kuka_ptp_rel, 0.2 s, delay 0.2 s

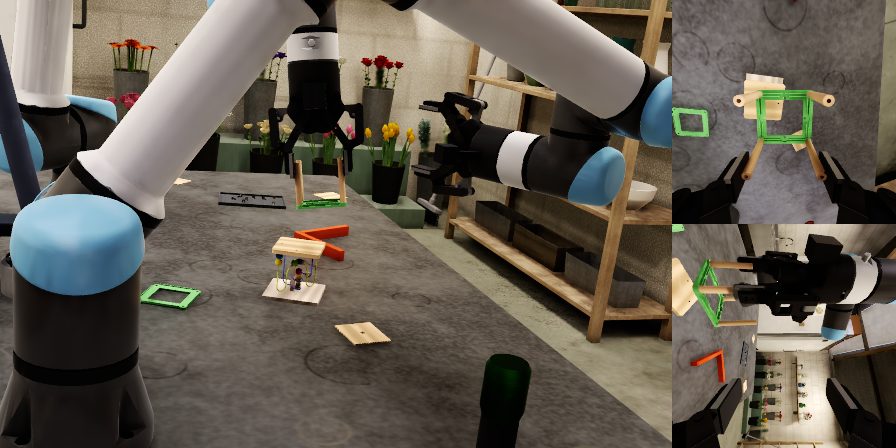R joints 0 35 78 23 30 -90, 544 -80 264, -50 86 0, 0 0 100, 85. L joints 40 8 106 124 86 -66, 391 -59 212, 10 -17 -98, 95 -27 15, 72. Camera 67 -1169 439, 30 92 -26, 95 -28 10

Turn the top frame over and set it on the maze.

L: PTP_REL {A1 0.48, A2 1.91, A3 -0.32, A4 -0.29, A5 0.59, A6 -0.54}
L: GRIP(62.2)
